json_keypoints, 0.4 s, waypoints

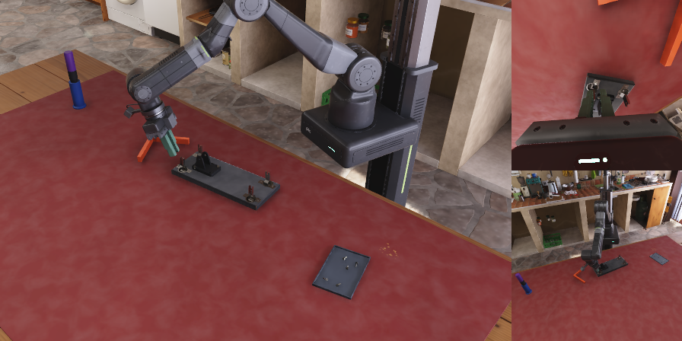R 627 -118 75, -25 24 -94, -71 -71 1, 12. Base. Camera 1079 1170 971, -40 -70 -59, -87 50 0
{"arm": {"points": [656.6, -147.0, 188.1, 638.2, -107.1, 75.3, 615.5, -129.8, 75.6]}, "base": [0.0, 0.0, 0.000]}

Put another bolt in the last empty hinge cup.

{"arm": {"points": [605.4, -22.6, 193.3, 597.0, 5.5, 75.8, 567.1, -5.8, 79.7]}, "base": [-0.1, 0.2, 0.000]}
